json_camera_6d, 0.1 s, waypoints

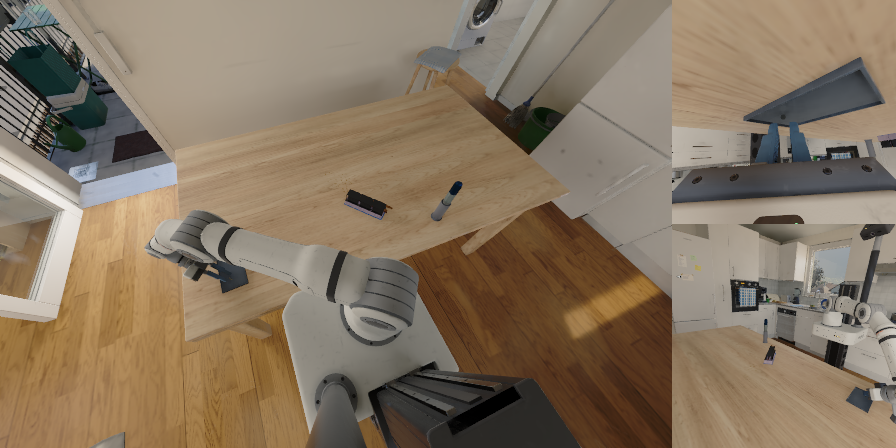R -403 190 843, 74 54 41, 32 -81 49, 14. Base. Camera 1612, 0 -51 -86
{"arm": {"position": [-0.403, 0.190, 0.843], "rotation": [-0.597, 0.231, 0.769, 0.317, -0.812, 0.490], "gripper": 0.014}, "base": [0.000, 0.000, 0.000]}

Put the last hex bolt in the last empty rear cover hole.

{"arm": {"position": [-0.402, 0.193, 0.847], "rotation": [-0.597, 0.231, 0.768, 0.317, -0.812, 0.490], "gripper": 0.014}, "base": [0.000, 0.000, -0.001]}
